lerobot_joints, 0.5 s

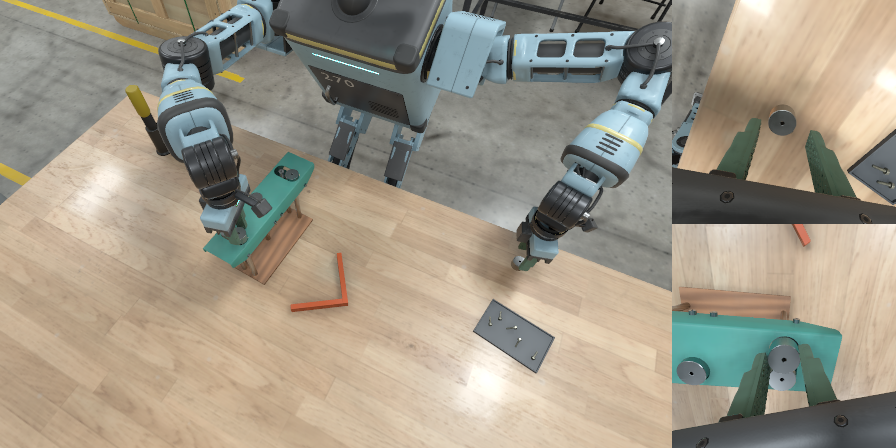R joints 129 4 -90 57 -84 95 -52, 614 -23 201, 1 -1 -100, 97 25 1, 30. L joints 57 111 -55 120 95 -58 -61, 306 535 51, 0 0 -100, 97 25 0, 46. Torso joints 356. Base. Camera 904 369 901, -47 -27 -84, -46 89 -2
{"right_j1.pos": 129.4, "right_j2.pos": 4.3, "right_j3.pos": -90.1, "right_j4.pos": 56.7, "right_j5.pos": -83.6, "right_j6.pos": 95.2, "right_j7.pos": -51.8, "right_grip.pos": 27, "left_j1.pos": 56.8, "left_j2.pos": 110.8, "left_j3.pos": -54.6, "left_j4.pos": 119.8, "left_j5.pos": 94.7, "left_j6.pos": -58.1, "left_j7.pos": -60.9, "left_grip.pos": 42, "t1.pos": 355.8, "forward.pos": 0.0, "left.pos": 0.0, "turn_left.pos": 0.0}

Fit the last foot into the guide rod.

{"right_j1.pos": 129.1, "right_j2.pos": 4.5, "right_j3.pos": -90.3, "right_j4.pos": 57.0, "right_j5.pos": -83.8, "right_j6.pos": 94.9, "right_j7.pos": -51.8, "right_grip.pos": 14, "left_j1.pos": 56.8, "left_j2.pos": 110.8, "left_j3.pos": -54.6, "left_j4.pos": 119.8, "left_j5.pos": 94.7, "left_j6.pos": -58.1, "left_j7.pos": -60.8, "left_grip.pos": 42, "t1.pos": 355.9, "forward.pos": 0.0, "left.pos": 0.1, "turn_left.pos": 0.0}
